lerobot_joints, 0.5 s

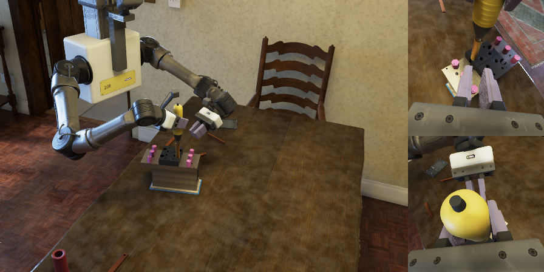R joints 63 35 -38 89 -77 74 -38, 605 -141 309, 15 87 -47, 98 -17 0, 35. L joints 68 11 -53 66 106 -73 123, 618 -64 232, -15 -86 -48, -99 17 0, 15. Torso joints 493. Base. Camera 1512 -1136 1046, -54 67 -51, 77 64 4
{"right_j1.pos": 62.7, "right_j2.pos": 35.0, "right_j3.pos": -37.7, "right_j4.pos": 89.3, "right_j5.pos": -77.1, "right_j6.pos": 73.7, "right_j7.pos": -37.7, "right_grip.pos": 37, "left_j1.pos": 68.4, "left_j2.pos": 10.5, "left_j3.pos": -53.1, "left_j4.pos": 65.6, "left_j5.pos": 106.1, "left_j6.pos": -72.7, "left_j7.pos": 123.0, "left_grip.pos": 16, "t1.pos": 493.2, "forward.pos": 0.0, "left.pos": 0.0, "turn_left.pos": 0.0}

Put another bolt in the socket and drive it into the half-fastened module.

{"right_j1.pos": 61.6, "right_j2.pos": 35.1, "right_j3.pos": -37.7, "right_j4.pos": 89.3, "right_j5.pos": -77.3, "right_j6.pos": 73.1, "right_j7.pos": -38.6, "right_grip.pos": 21, "left_j1.pos": 68.5, "left_j2.pos": 10.5, "left_j3.pos": -53.1, "left_j4.pos": 65.5, "left_j5.pos": 106.1, "left_j6.pos": -72.8, "left_j7.pos": 122.9, "left_grip.pos": 16, "t1.pos": 493.3, "forward.pos": 0.0, "left.pos": 0.0, "turn_left.pos": 0.0}
